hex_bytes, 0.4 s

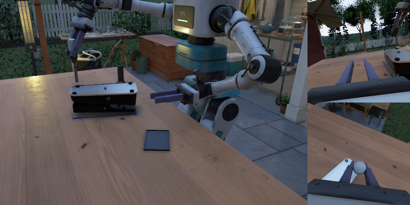R -377 243 1175, -37 86 -34, -68 0 73, 37. L 6 381 968, -93 0 -36, -36 0 93, 40. Base. Camera 1282, 0 38 92, 100 0 0

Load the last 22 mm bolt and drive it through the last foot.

7F780A833800800800FFF800800800800800800B0C800800800
